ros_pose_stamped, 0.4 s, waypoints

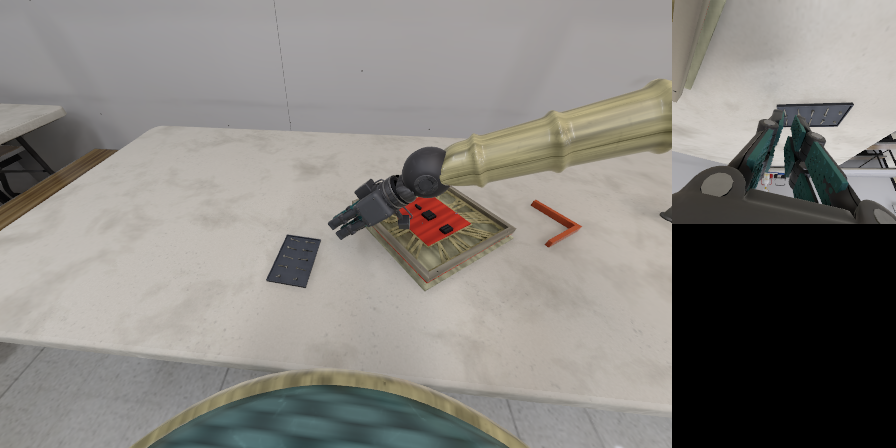R 546 39 851, 13 65 -75, -91 37 17, 13. Base. Head 6 44. Camera 131 7 1263, 71 8 -70, 11 -99 0
pose: {position: {x: 0.5457, y: 0.0392, z: 0.8515}, orientation: {x: -0.498, y: 0.792, z: 0.257, w: 0.242}}
gripper: {position: 0.0132}
base: {forward: 0.0000, left: 0.0000, turn_left: 0.000}
head: {pan: 0.109, tilt: 0.775}

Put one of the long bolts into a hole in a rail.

pose: {position: {x: 0.4846, y: 0.1441, z: 0.8453}, orientation: {x: -0.537, y: 0.676, z: 0.330, w: 0.383}}
